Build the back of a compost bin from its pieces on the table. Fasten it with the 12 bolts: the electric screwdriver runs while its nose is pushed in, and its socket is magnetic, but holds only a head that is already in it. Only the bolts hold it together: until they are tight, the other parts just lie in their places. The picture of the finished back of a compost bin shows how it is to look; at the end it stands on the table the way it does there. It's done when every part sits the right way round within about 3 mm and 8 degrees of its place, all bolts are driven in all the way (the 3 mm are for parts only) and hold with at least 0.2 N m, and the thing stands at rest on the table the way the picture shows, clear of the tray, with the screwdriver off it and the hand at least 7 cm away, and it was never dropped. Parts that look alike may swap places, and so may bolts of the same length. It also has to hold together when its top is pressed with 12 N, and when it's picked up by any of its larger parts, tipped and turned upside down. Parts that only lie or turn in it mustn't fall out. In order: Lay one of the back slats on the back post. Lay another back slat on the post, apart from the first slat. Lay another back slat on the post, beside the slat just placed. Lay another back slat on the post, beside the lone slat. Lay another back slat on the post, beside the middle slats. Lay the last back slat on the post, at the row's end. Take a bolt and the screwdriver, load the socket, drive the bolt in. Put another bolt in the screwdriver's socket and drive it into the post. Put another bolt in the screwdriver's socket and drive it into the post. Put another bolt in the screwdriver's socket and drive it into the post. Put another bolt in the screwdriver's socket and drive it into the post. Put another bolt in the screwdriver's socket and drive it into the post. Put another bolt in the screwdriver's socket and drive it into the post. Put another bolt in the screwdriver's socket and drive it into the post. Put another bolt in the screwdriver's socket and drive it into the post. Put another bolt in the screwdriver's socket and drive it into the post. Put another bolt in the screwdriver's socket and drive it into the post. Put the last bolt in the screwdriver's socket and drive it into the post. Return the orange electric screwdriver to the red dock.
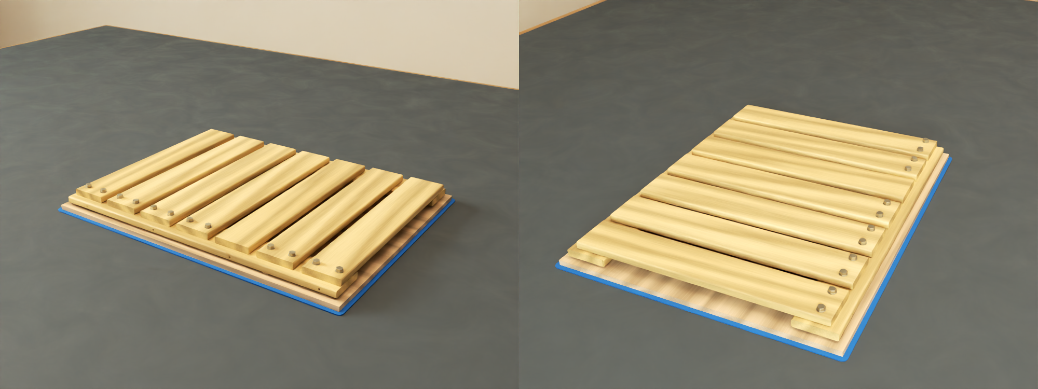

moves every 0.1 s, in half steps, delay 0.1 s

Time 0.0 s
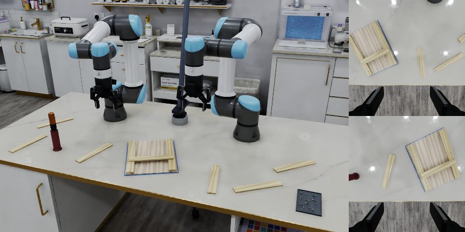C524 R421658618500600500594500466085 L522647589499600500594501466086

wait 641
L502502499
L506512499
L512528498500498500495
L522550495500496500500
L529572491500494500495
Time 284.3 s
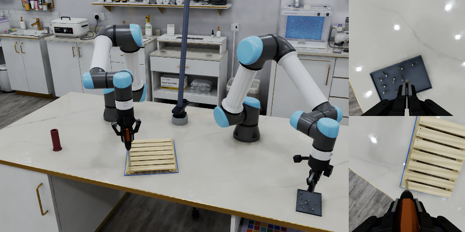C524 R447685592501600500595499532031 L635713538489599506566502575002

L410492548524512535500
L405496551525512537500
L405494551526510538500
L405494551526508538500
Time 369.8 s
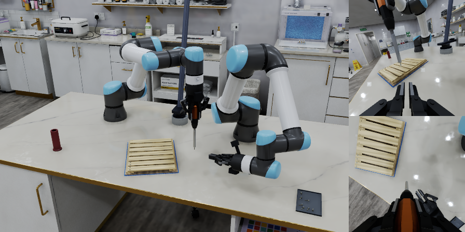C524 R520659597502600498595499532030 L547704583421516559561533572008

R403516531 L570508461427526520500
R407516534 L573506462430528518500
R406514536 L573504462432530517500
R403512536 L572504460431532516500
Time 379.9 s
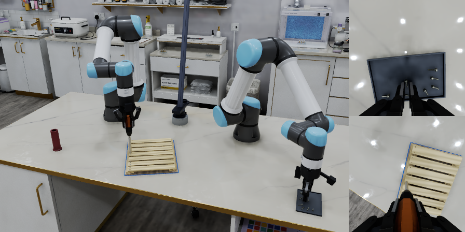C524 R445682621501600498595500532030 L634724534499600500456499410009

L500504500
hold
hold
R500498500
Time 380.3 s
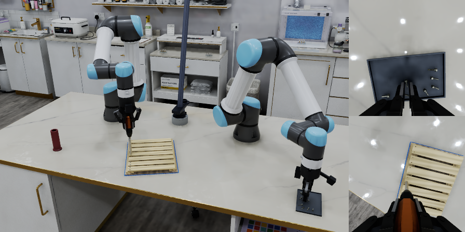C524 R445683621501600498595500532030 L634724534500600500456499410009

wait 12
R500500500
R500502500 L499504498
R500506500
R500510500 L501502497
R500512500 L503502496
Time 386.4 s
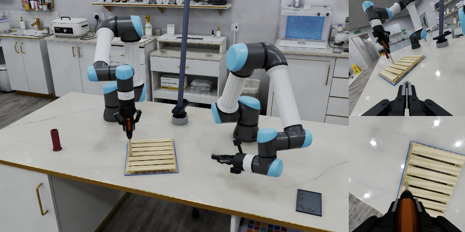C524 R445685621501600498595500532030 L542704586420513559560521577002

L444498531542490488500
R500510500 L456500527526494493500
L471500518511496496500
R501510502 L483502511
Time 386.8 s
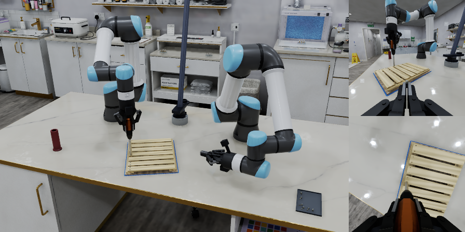C524 R445685621501600498595500532030 L532703592418505557557500582002

hold
R499512503 L498500501
hold
hold
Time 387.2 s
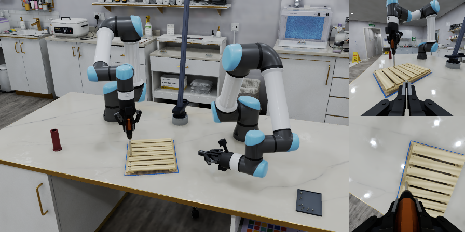C524 R445686621501600498595500532030 L531703592418506556556500583002

hold
hold
hold
hold
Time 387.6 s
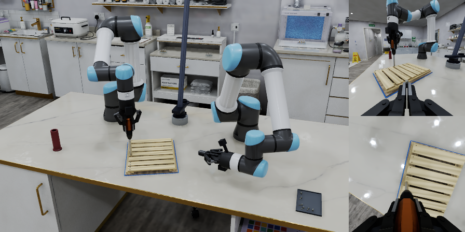C524 R445686621501600498595500532030 L531703592418506556556500583002

hold
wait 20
R499506503
R501496502
R501484502
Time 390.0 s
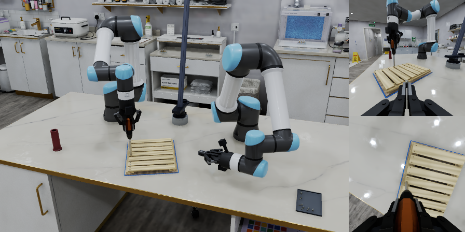C524 R445685621501600498595500532030 L531703592418506556556500583002

R511472496
R529456491
R552454483
R571462475
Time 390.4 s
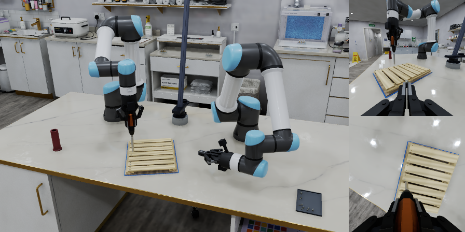C524 R451677619501600498595500532030 L531703592418506556556500583002

R586464470
R594466468
R598466466
R598468466
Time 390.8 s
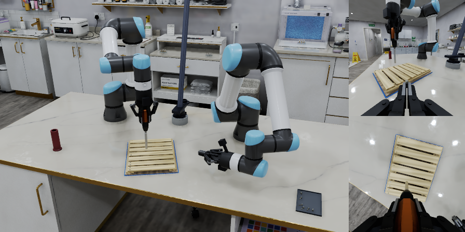C524 R471670612500600498595500532030 L531703592418506556556500583002

R598468466
R600470465
R598470466
R598468466
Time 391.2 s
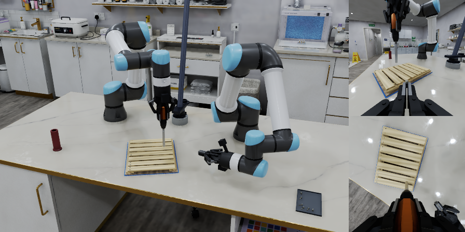C524 R493663605501600498595500532030 L531703592418506556556500583002

R598466466
R595468465
R593474466
R588484469
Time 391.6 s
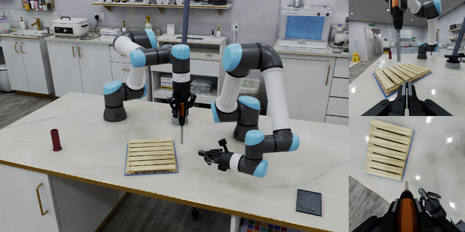C524 R514656598501600498595500532030 L531703592418506556556500583002

R575494474
R560506480
R540510485
R523510492
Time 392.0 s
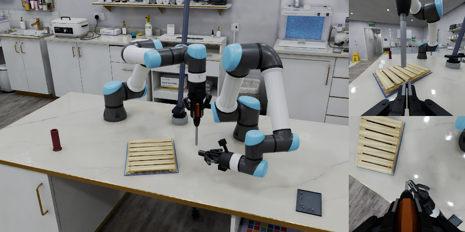C524 R528657594501600498595500532030 L531703592418506556556500583002

R510504497
R503500498
hold
hold
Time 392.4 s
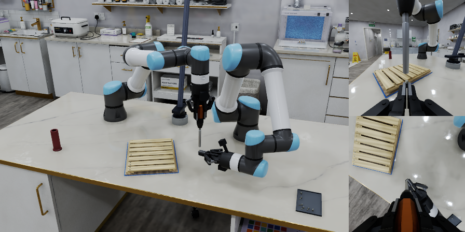C524 R529658593501600498595499532030 L531703592418506556556500583002

hold
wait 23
R500500500
R499504503
R499510503
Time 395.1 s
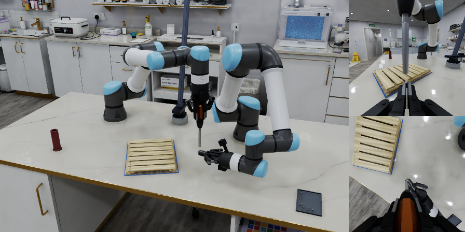C524 R529658593501600498595499532030 L531703592418506556556500583002

R499514503
R499516503
R501514502
R501512502
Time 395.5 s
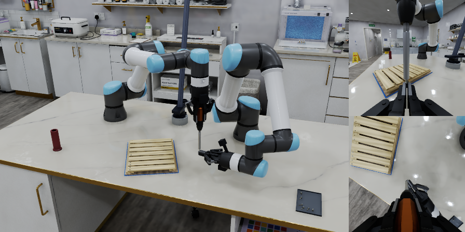C524 R529662594501600498595499532030 L531703592418506556556500583002

R500510500
R500512500
R500514500
R500512500
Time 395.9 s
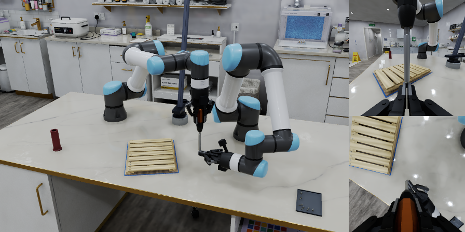C524 R529663594501600498595499532030 L531704592418506556556500583002

R498510501
hold
R500502500
R500500500
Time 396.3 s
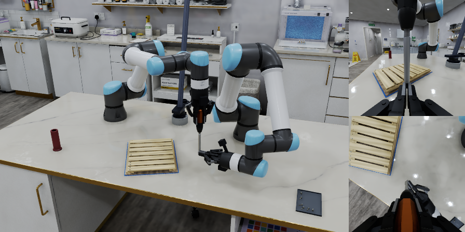C524 R529663594501600498595499532030 L531704592418506556556500583003

R500498500
hold
R500500500
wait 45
L500498500500500500514
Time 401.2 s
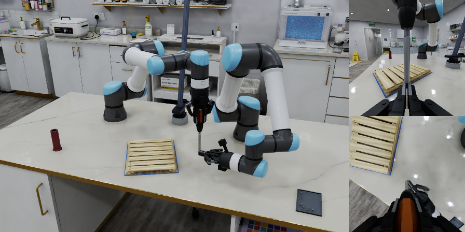C524 R529663594501600498595499532030 L531704592418506556556500583003

L500500500500500500503
hold
L500500500
R500498500
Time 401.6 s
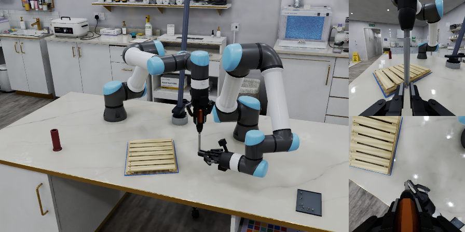C524 R529663594501600498595500532030 L531703592418506556556500583011

R500496500 L505500497
R500490500 L512500493
R495484503 L525500484501500497500
R490476506 L541502470502502492500
R474478510 L558502461504504482500
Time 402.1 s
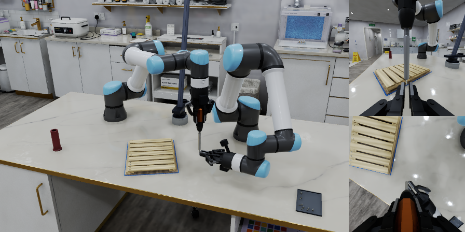C524 R529661594501600498595499532030 L535703590418507556556499583008

R452484517 L574504452505504472500
R431496524 L582504445507502464500
R416506530 L583504443508500457500
R407512534 L586506441507498450500
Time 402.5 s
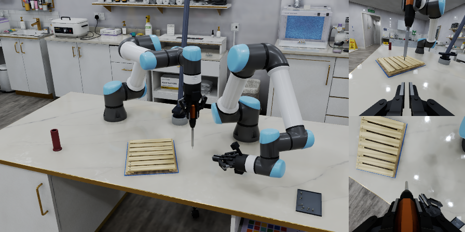C524 R517660598501600498595499532030 L552704579422522558555482581008

R408516535 L587510443506494449500
R405518539 L589512442506490449500
R401516541 L591512438505486447500
R403514540 L591510438504480445500
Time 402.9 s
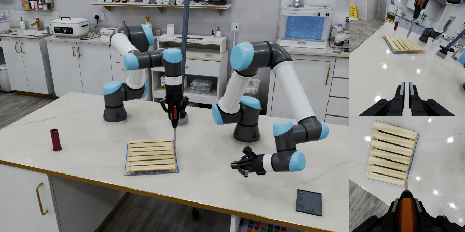C524 R496664606502600498595499532030 L571706566431547556539459582008

R403512540 L590508439501476444500
R403514540 L586508441499472445500
R403518536 L585510439498468444500
R401518536 L586508441497464445500
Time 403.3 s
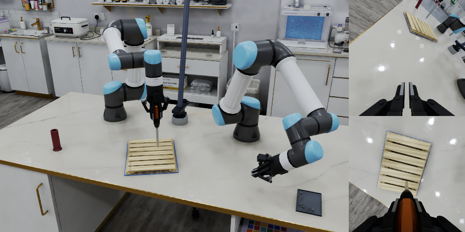C524 R474667615502600498595499532030 L591708553445571545504448585008

R401514539 L586506441494460448500
R407512538 L590506439492454449500
R417516532 L591508438491450450500
R437520523 L590506439487448452500
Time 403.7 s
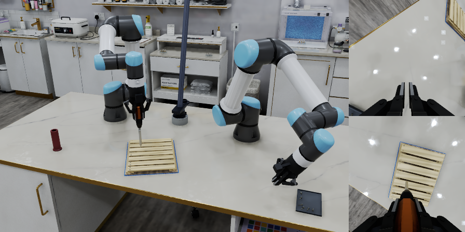C524 R453671623502600498595499532030 L610710540464589528458457580008

R456524515 L590506436483444452500
R475522509 L585506439483446457500
R488518502 L577510446483448461500
R497510499 L564518455484456470500
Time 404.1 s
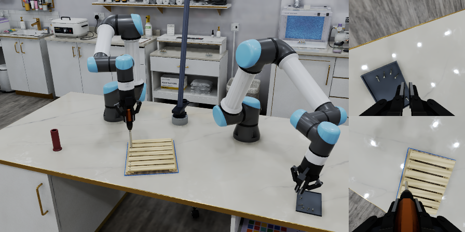C524 R445676626501600498595499532030 L630711527487599509420484558008

L544524469487470480500
L524524482492484486500
L508520493496494493500
L500512500
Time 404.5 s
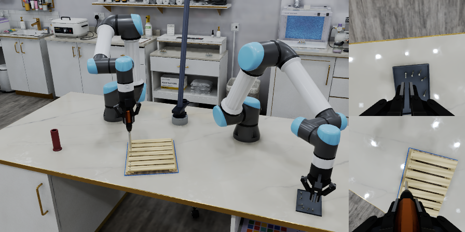C524 R445677626501600498595500532030 L638716521499600501409499541008

L500504500
hold
hold
hold
hold
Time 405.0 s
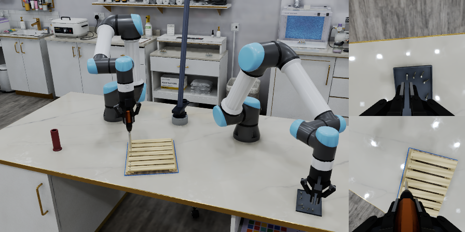C524 R445677626501600498595500532030 L638717521499600500409500541008

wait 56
R498502501 L500506500
R499504503 L500514500
R499506503 L501522502
R499508503 L503522501
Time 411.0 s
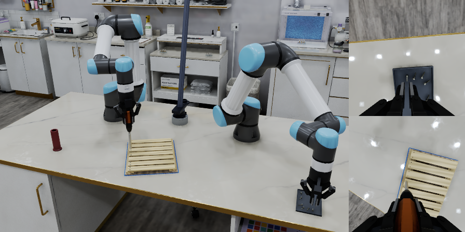C524 R444678626501600498595500532030 L638719521500600500409500541008

R499510503 L501520502
R499510503 L500516500
R501508502 L502510499
R500506500 L502506499
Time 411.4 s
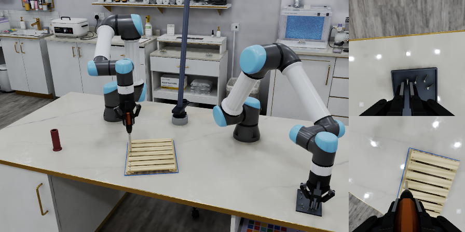C524 R444681627501600498595500532030 L638723521499600500409499541008

R500506500 L502504499
R500508500 L502504499
R500510500 L502504499
R500510500 L502504499
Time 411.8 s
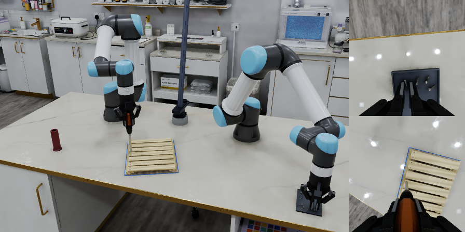C524 R444682627501600498595500532030 L639724521499600500409500541008

hold
L500504500
hold
hold
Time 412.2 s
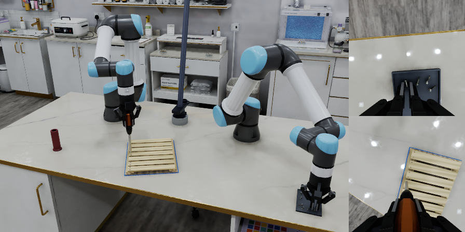C524 R444682626501600498595500532030 L639724521500600500409500541008

hold
R503508501
hold
hold
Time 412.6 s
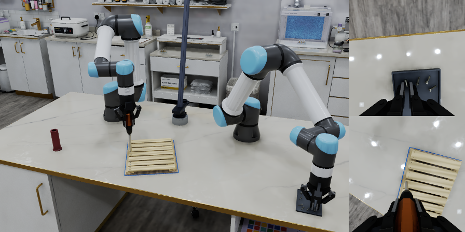C524 R445682626500600498595500532030 L639724521500600500409500541008

hold
hold
hold
hold
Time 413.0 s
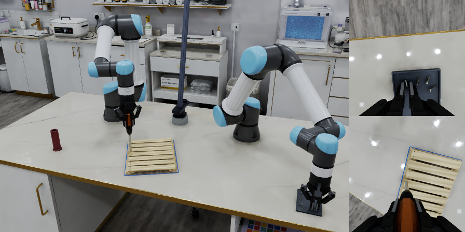C524 R445682626500600497595500532030 L639724521500600500409500541008

hold
hold
hold
hold
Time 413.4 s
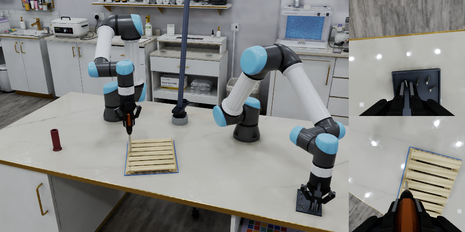C524 R445682626500600497595500532030 L639724521500600500409500541008

hold
hold
hold
hold
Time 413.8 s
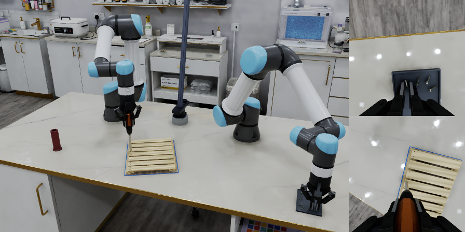C524 R445682626500600497595500532030 L639724521500600500409500541008

hold
hold
hold
hold
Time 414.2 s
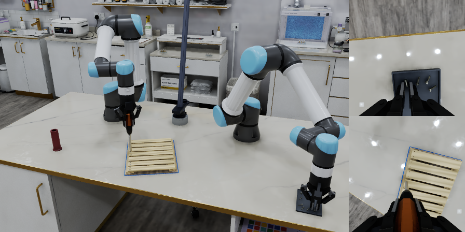C524 R445682626500600497595500532030 L639724521500600500409500541008

R499506503
R499502503
R500498504
R502496503
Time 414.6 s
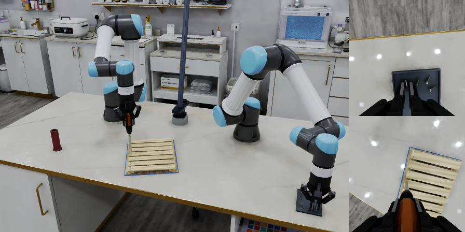C524 R444681627501600497595500532030 L639724521500600500409500541008

R501494502
hold
R499498498
R502502499
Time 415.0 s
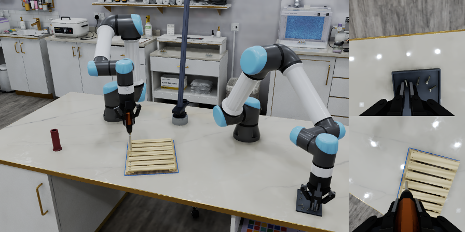C524 R444681627501600498595500532030 L639724521500600500409500541008

R500504500
R500506500
R500508500
R500512500
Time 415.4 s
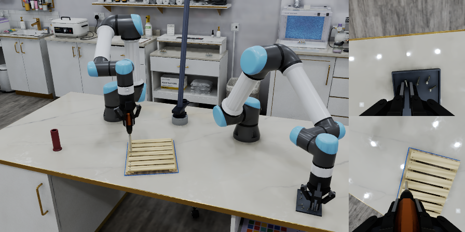C524 R445681627501600498595499532030 L639724521500600500409500541008

hold
R499508503
hold
hold
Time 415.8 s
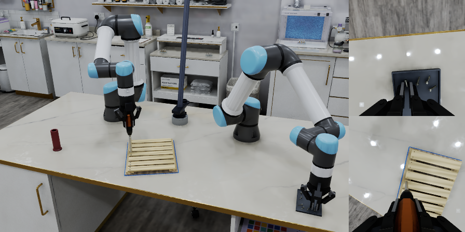C524 R445683627501600497595500532030 L639724521500600500409500541008

hold
hold
hold
hold
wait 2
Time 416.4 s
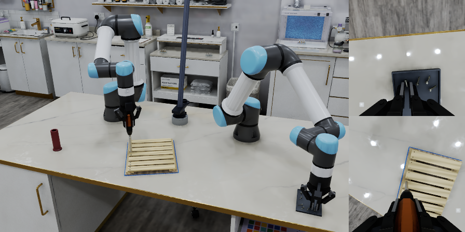C524 R445683627501600497595500532030 L639724521500600500409500541008

hold
hold
hold
hold
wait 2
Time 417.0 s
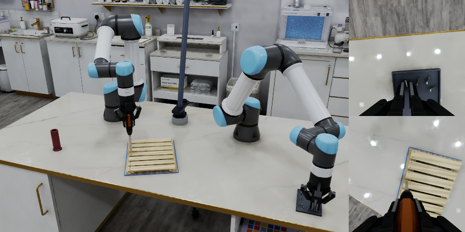C524 R445683627501600497595500532030 L639724521500600500409500541008

R500500500
R500502500 L498504501
R500506500 L497502499
R500510500 L496502497
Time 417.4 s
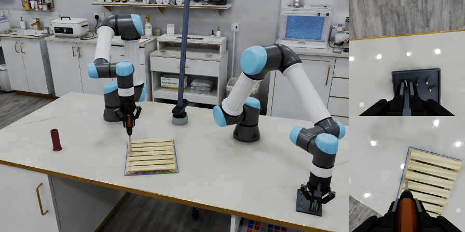C524 R445683627501600497595500532030 L639724521500600500409500541009

R500514500
R500514500 L498502497
L498502497
L499504498
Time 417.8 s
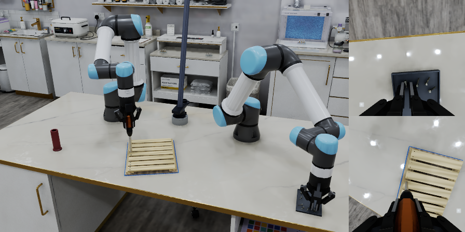C524 R445684626501600498595500532030 L638724520500600500409500541009

L499504498
hold
L500504500500500500495
hold
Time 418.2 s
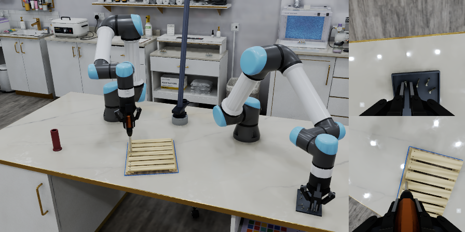C524 R445684626501600498595500532030 L638724520500600500409500541004

L500504500500500500494
hold
hold
hold
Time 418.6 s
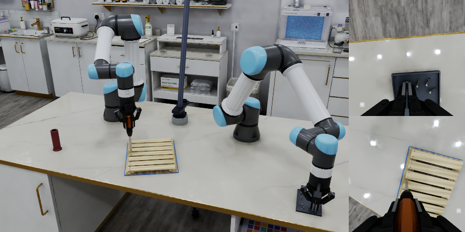C524 R445684626501600498595500532030 L638724520500600500409500541003

hold
hold
R498508501
L500500500
